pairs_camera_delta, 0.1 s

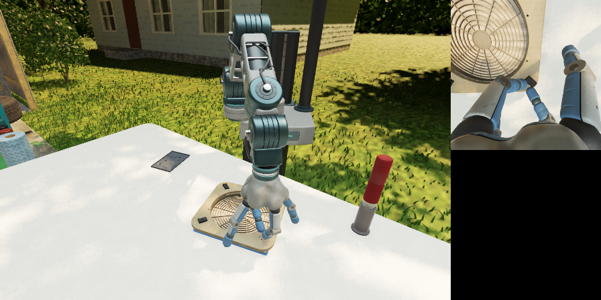R 95 200 607, 3 91 41, 38 37 -85, 5, tips 0 -10 157, 97 0 156, 0 14 157, -97 0 156. Base. Camera 523, 0 -88 -47

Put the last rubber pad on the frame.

position x=+0 y=+3 z=+3 rotation rx=-0.2 ry=+0.1 rz=+0.0 grip=-4 thumb thumb_x=+0 thumb_y=+11 thumb_z=-7 index index_x=+1 index_y=+0 index_z=+0 middle middle_x=+0 middle_y=-17 middle_z=-10 ring ring_x=-1 ring_y=+0 ring_z=+0 | base forward=+0 left=+0 turn_left=+0.0
